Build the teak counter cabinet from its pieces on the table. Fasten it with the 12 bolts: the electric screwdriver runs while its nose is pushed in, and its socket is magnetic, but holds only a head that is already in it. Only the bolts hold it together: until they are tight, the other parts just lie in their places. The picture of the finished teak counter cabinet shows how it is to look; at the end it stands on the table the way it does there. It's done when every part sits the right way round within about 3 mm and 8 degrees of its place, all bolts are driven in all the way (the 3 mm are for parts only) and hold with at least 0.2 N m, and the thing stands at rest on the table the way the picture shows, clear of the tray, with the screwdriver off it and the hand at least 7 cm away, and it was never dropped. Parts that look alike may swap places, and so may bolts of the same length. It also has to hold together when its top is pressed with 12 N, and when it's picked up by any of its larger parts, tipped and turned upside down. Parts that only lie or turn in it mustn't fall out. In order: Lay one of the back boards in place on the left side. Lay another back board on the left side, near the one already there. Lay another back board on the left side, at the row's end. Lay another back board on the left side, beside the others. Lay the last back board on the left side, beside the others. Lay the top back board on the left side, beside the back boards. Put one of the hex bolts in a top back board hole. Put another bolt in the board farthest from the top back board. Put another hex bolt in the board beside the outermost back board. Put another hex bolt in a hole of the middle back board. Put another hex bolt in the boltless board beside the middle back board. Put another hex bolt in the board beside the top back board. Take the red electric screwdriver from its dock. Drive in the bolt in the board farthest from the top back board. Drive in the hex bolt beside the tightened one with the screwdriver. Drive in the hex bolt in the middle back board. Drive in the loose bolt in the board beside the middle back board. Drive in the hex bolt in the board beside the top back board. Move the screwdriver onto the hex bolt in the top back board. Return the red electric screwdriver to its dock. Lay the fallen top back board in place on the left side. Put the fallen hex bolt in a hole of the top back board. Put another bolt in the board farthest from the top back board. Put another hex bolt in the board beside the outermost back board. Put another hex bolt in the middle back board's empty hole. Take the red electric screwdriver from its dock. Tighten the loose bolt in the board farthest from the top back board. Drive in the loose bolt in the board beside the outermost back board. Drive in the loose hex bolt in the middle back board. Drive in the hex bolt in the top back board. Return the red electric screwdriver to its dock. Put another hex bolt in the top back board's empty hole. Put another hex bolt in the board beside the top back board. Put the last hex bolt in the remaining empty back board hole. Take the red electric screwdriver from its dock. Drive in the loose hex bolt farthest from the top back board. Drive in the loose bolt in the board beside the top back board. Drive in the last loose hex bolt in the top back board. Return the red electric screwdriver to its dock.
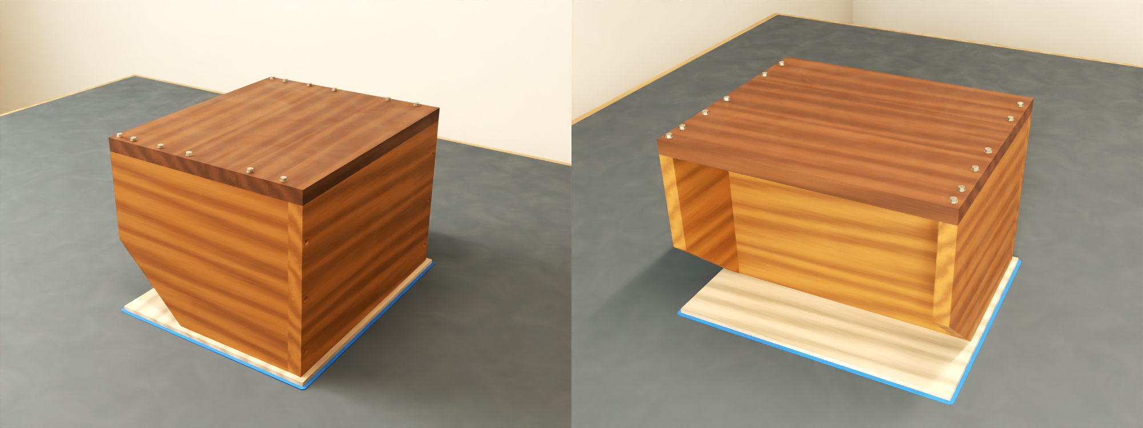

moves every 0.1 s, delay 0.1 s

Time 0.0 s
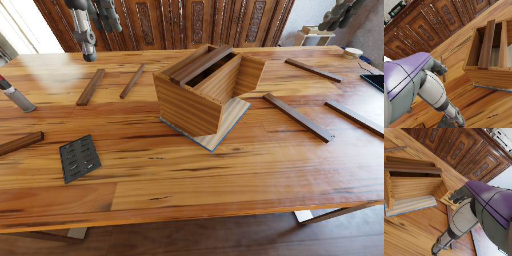C550 R558520308500600500493500600096t515488623i521606624m504606625r487607622e613522269 L465523315500600500506500400096t515512623i521394624m504394625r487393622e405516278 E496549

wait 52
R500497500 L500497500
R500490499e500491499 L500490499e500491499
R500482499e500483497 L500482499e501483497
R500476499501500500500e500477497 L500476499501500500500e501477497
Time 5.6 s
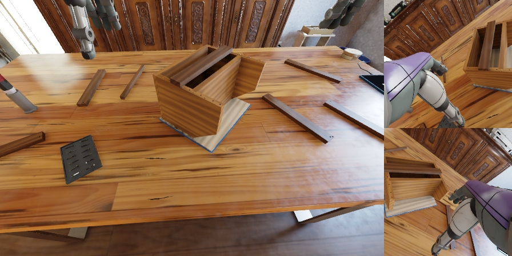C550 R558519308500600500493500600096t515488623i521606624m504606625r487607622e613523270 L465522316500600500506500400096t515512623i521394624m504394625r487393622e405517279 E496549

R500473499e499474498 L500473499e501475497
R500469500e499469497 L500468500e501469497
R500468500e499468497 L500468500e502469498
R500469500e499469498 L500469500e502470498
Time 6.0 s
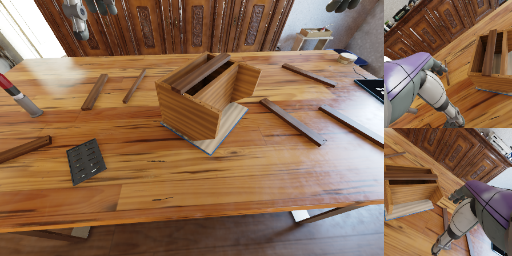C550 R558514310500600501493499600096t515488623i521606624m504606625r487607622e612518270 L465516317500600501506501400096t515512623i521394624m504394625r487393622e406512279 E496549

R500470500e499471499 L500471500e501472498
R500475501e500475499 L500475500e501476499
R500483501e500482499 L500482501e500482500
R500490501 L500490502
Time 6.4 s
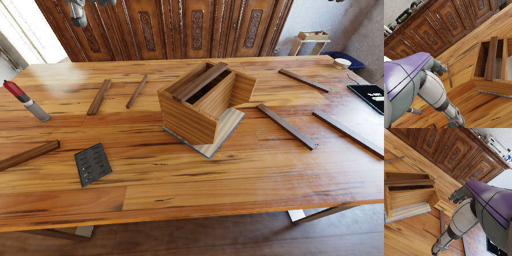C550 R558511312500600500493500600096t515488623i521606624m504606625r487607622e611516271 L465514319500600501506501400096t515512623i521394624m504394625r487393622e407510279 E496549

R500497501499500500500 L500498502499500500500
R500500501
hold
hold
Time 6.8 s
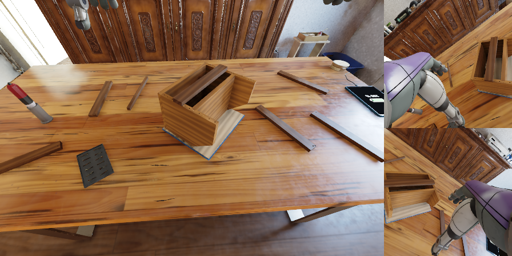C550 R558512313500600499493501600096t515488623i521606624m504606625r487607622e611515272 L465515320500600500506500400096t515512623i521394624m504394625r487393622e407510280 E496549

hold
R500500500
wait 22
R500501500500500501500
R498503500499501504500
R497507501498502507500
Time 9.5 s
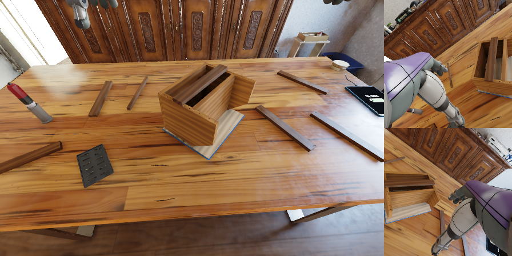C550 R558512313500600500493500600096t515488623i521606624m504606625r487607622e611515272 L465515320500600500506500400096t515512623i521394624m504394625r487393622e407510280 E496549

R495510501496503511500
R494513501494504516500
R492515501492505520500
R491515500490507523500
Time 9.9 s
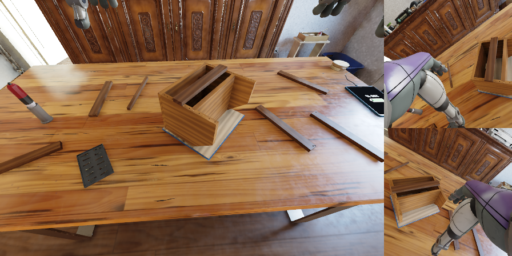C550 R555516313483598494497506600096t515488623i521606624m504606625r487607622e614519270 L465515320500600500506500400096t515512623i521394624m504394625r487393622e407510280 E496549

R490513499488510527500
R491511498486513531500
R492508499484516533500
R493503500481518535500
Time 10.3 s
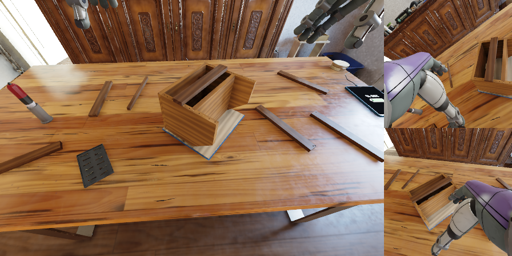C550 R549521312445582483506524597096t515488623i521606624m504606625r487607622e619527261 L465515320500600500506500400096t515512623i521394624m504394625r487393622e407510280 E496549

R496498502478521536500
R501494505476523537500
R506490509475525538500
R511487514473528538500
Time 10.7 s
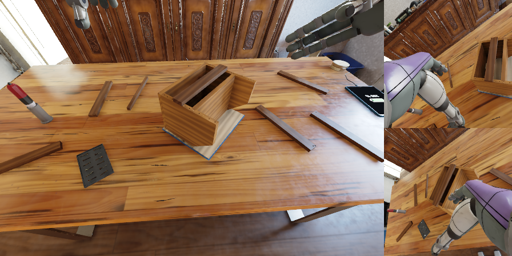C550 R546519313407534488511559580096t515488623i521606624m504606625r487607622e625529247 L465515320500600500506500400096t515512623i521394624m504394625r487393622e407510280 E496549

R516487519471530538500e505485467
R521488523472530537500e502478469
R526490527472531536500e499471472 Le500501500
R529495529473531535500e495467479
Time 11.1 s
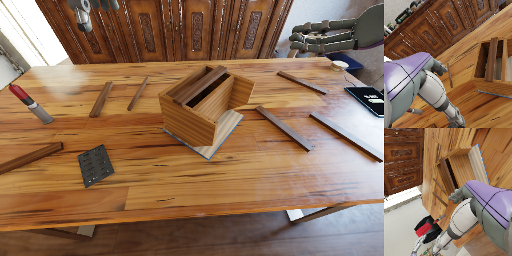C550 R552513324406480529495589545096t515488623i521606624m504606625r487607622e627525233 L465516321500600500506500400096t515512623i521394624m504394625r487393622e407511280 E496549

R532495532472533537500e492460484
R534499530475532535500
R532508527478530531500e488461497
R531512526480530528500
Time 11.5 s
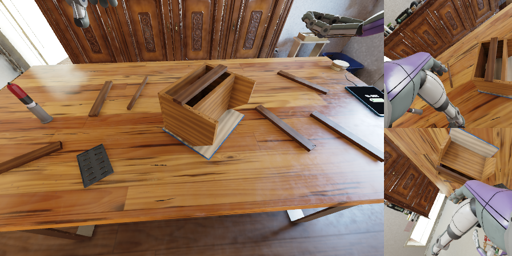C550 R567509338448462577461590518096t515488623i521606624m504606625r487607622e624508226 L465515320500600500506500400096t515512623i521394624m504394625r487393622e407510280 E496549

R528515523482529525500
R525517519485527523500
R523519515487526521500
R520519512490524519500
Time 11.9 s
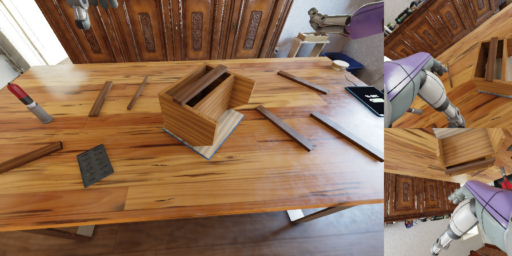C550 R582516349500476597435574518096t515488623i521606624m504606625r487607622e618492229 L465515320500600500506500400096t515512623i521394624m504394625r487393622e407510280 E496549

R516518509492521515500e484480517
R513517507493518512500
R509515505495515510500e486485515
R507512503497511508500
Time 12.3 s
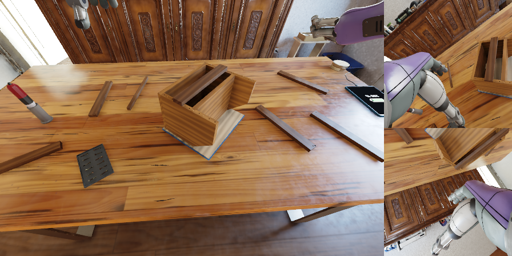C550 R591525353536493593427560533096t515488623i521606624m504606625r487607622e611483236 L465515320500600500506500400096t515512623i521394624m504394625r487393622e407510280 E496549

R505509501498508505500
R503506501499506503500
Re495495504
R500501500
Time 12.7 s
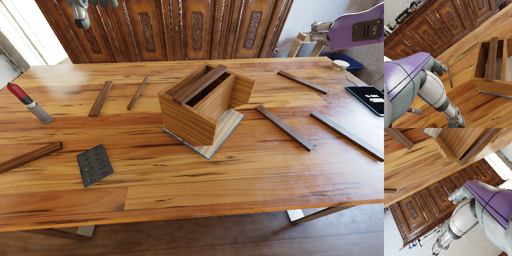C550 R593529354549500587427555541096t515488623i521606624m504606625r487607622e608480240 L465515320500600500506500400096t515512623i521394624m504394625r487393622e407510280 E496549

hold
hold
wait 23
R500500500500500501500
R500501500500501504500
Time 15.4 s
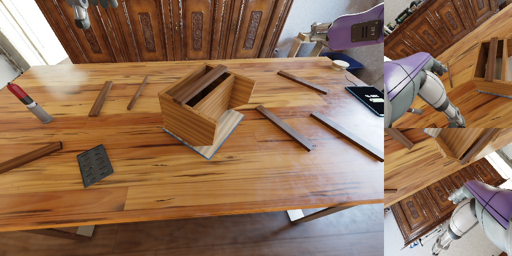C550 R593530354549500587427554541096t515488623i521606624m504606625r487607622e607479241 L465515320500600500506500400096t515512623i521394624m504394625r487393622e407510280 E496549

R500502500501503509500
R500503500502505515500
R500506501502507521500e517523499
R500508500502509527500
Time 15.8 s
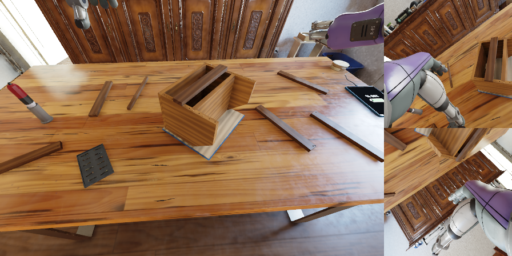C550 R594531354552506585422543545096t515488623i521606624m504606625r487607622e610483240 L465515320500600500506500400096t515512623i521394624m504394625r487393622e407510280 E496549

R500510499502511532500e523536498
R500512498501512536500e524543498
R499514497500512539500e522548498
R497515496499512542500e518552497
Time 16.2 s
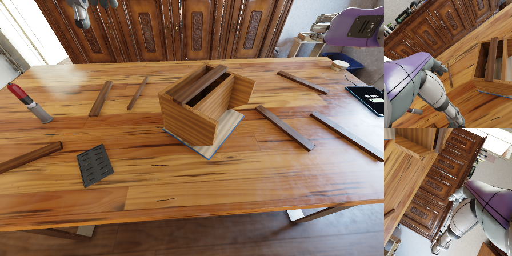C550 R594536353557531576419504559096t515488623i521606624m504606625r487607622e619498240 L465515320500600500506500400096t515512623i521394624m504394625r487393622e407510280 E496549

R495517495497513544500e515556498
R493518494495512543500e511557499
R491516493495510541500
R489516492494508539500
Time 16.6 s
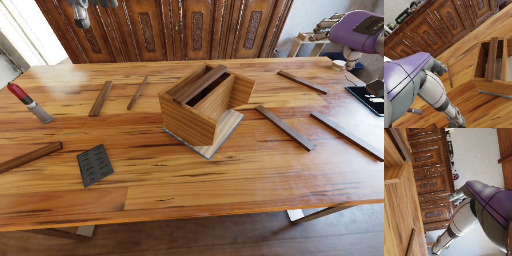C550 R591544351539566564444461573096t515488623i521606624m504606625r487607622e626522239 L465515320500600500506500400096t515512623i521394624m504394625r487393622e407510280 E496549

R488513492494507536500
R488511493494506531500e496544500
R489508493495504526500
R491506494496502520500
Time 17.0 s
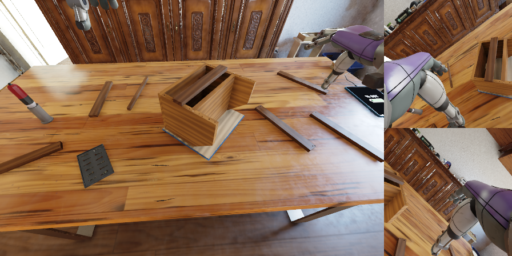C550 R584551347503584555480447582096t515488623i521606624m504606625r487607622e626542238 L465515320500600500506500400096t515512623i521394624m504394625r487393622e407510280 E496549

R494504496497501514500e495518500
R496502498498501508500
R498501499499500503500
hold
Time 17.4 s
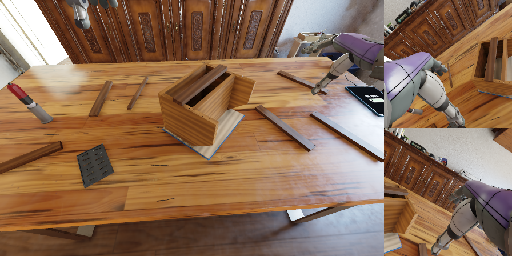C550 R581553345485585551494448585096t515488623i521606624m504606625r487607622e624551238 L465515320500600500506500400096t515512623i521394624m504394625r487393622e407510280 E496549

R500500500500500500500
hold
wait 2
L498500499501501499500
L492501497501503497500e486502489
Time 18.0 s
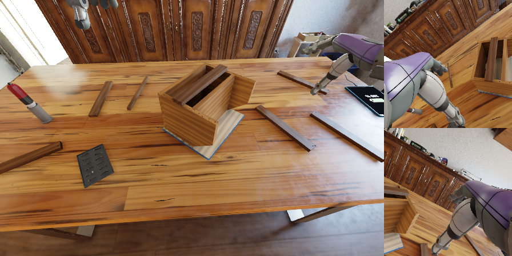C550 R580553345484585550494448585096t515488623i521606624m504606625r487607622e624551238 L465515320500600500506500400096t515512623i521394624m504394625r487393622e407510280 E496549

L482502493502505494500e471503476
L468503488504510490500e455511459
Re500501500 L458504485505513487500
L453507485505513485500e454533442
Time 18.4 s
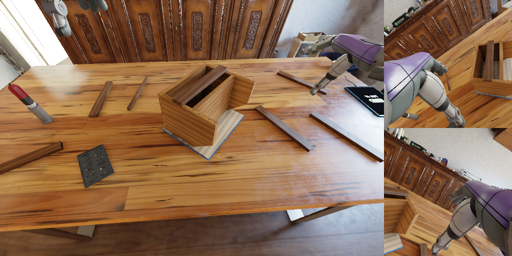C550 R580554345484585551494448585096t515488623i521606624m504606625r487607622e623552238 L457517318509600503498504400096t515512623i521394624m504394625r487393622e395514270 E496549

L453508487506512485500
L453509489508510485500
L454514492509508486500
L454516497510505487500
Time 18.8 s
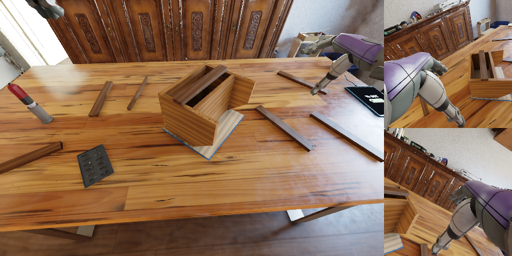C550 R581553345484585550494448585096t515488623i521606624m504606625r487607622e624552238 L438519312531594509482516403096t515512623i521394624m504394625r487393622e378526242 E496549

L458519501510500489500
L461522505510496492500
L466526510510493496500
L471530516510490501500e503497478
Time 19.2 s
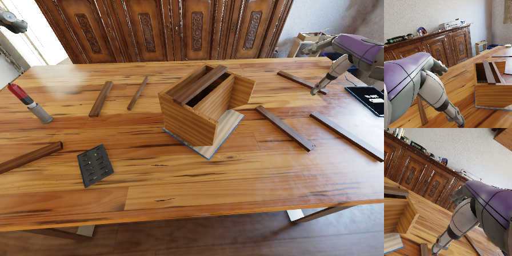C550 R580553345484585550494448585096t515488623i521606624m504606625r487607622e624552238 L420527313547586523484534407096t515512623i521394624m504394625r487393622e375525214 E496549

L475533521509487505500
L482532523508485508500
L489531524507486511500
L496529523505487512500
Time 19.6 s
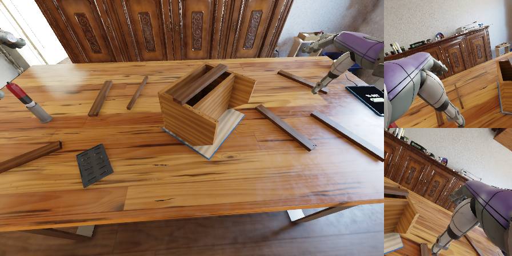C550 R581552345484585550494448585096t515488623i521606624m504606625r487607622e624551238 L409540322536583542498545411096t515512623i521394624m504394625r487393622e376522208 E496549

L499525523504488512500
L499518520503490510500
L500511514503493507500
L500505507502496504500
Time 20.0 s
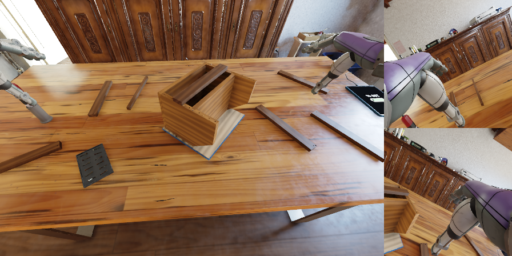C550 R581552345484585550494448585096t515488623i521606624m504606625r487607622e624551238 L406551331514585551505551414096t515512623i521394624m504394625r487393622e375526215 E496549

hold
hold
hold
hold
hold
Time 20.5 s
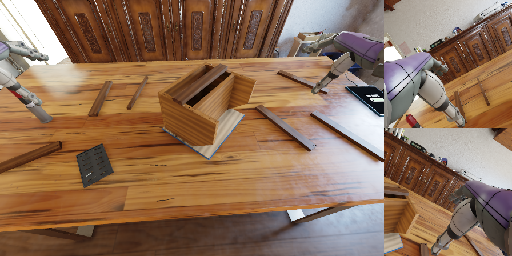C550 R581552345484585550494448585096t515488623i521606624m504606625r487607622e624551238 L406552333509585553506552415096t515512623i521394624m504394625r487393622e375527217 E496549

E504499
E512496
E517495
E514496
hold
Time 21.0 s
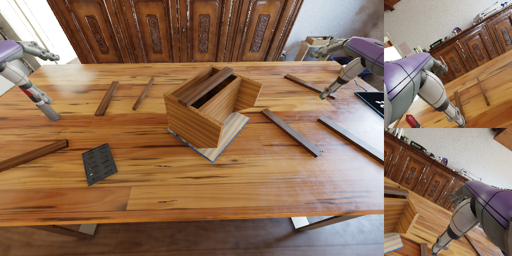C549 R586553340486585551498448586096t515488623i521606624m504606625r487607622e624551232 L411552337512585552502552415096t515512623i521394624m504394625r487393622e374527223 E499548

hold
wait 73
E508500
E530501
E562502
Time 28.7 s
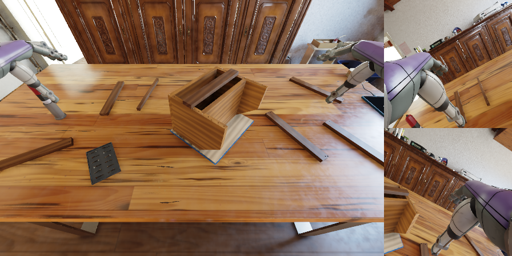C549 R589553338488585551500448586096t515488623i521606624m504606625r487607622e624551229 L414552339513585552500552415096t515512623i521394624m504394625r487393622e374527226 E500548

E595503
E621504
E634505
E632505
